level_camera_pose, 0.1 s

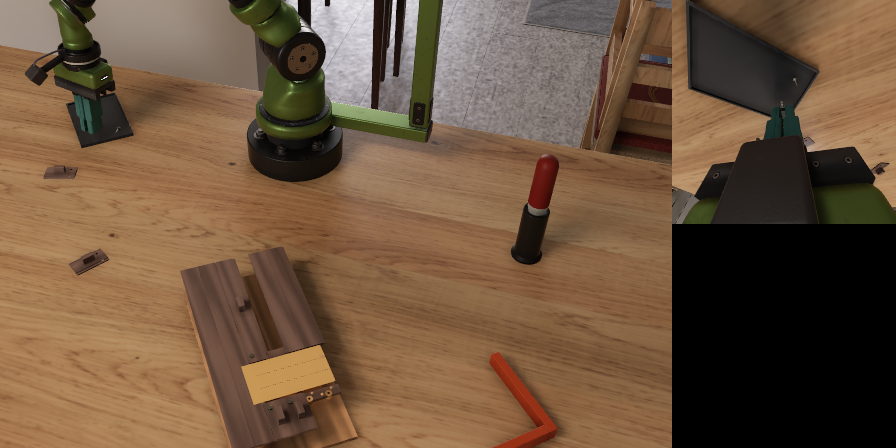R -439 821 1157, -5 100 -6, 87 1 -49, 6. Camera 856, 0 68 74, 100 -1 0
R390705539495600494587501451006

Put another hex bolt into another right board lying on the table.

R393704529487597479591503458000
